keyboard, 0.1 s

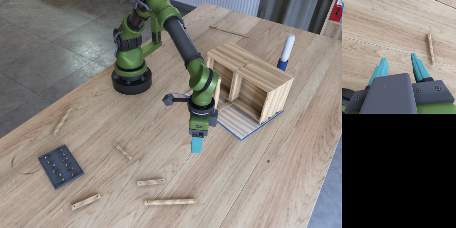R 79 632 551, 0 100 1, -14 1 -99, 56. Camera 1533, 0 69 72, 100 -1 0

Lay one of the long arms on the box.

> a10 f9 s16 q1
